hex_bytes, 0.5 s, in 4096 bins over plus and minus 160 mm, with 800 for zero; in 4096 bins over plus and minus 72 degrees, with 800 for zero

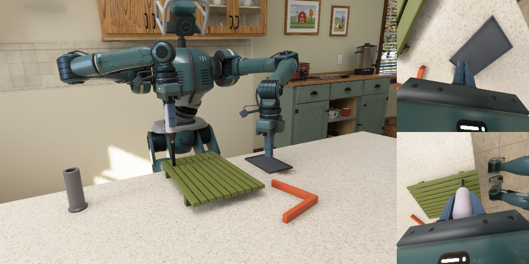R -96 160 758, 1 100 0, -37 0 93, 33. L 220 286 776, 0 100 0, 60 0 80, 2. Base. Camera 343, -1 25 97, 100 5 0

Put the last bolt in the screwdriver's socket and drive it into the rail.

800800800800800800FFF800800800800800800FFF800800800
